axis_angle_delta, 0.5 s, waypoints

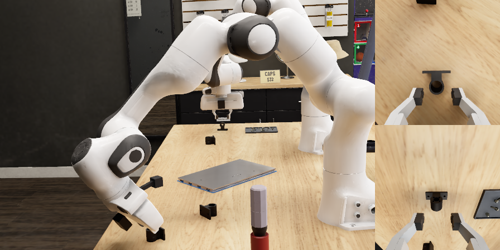R 453 -719 68, -1 1 -100, -100 0 1, 42. L 577 522 47, -42 -39 -82, -68 73 0, 44. Camera 286 1829 600, 13 -97 -22, -99 -12 -5

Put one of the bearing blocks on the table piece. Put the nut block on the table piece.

right position: 0.2 0.1 -1.2; rotation: -0.45 -0.79 -0.41 0.4
left position: 0.0 -0.1 0.0; rotation: 0.28 -0.41 0.87 0.4
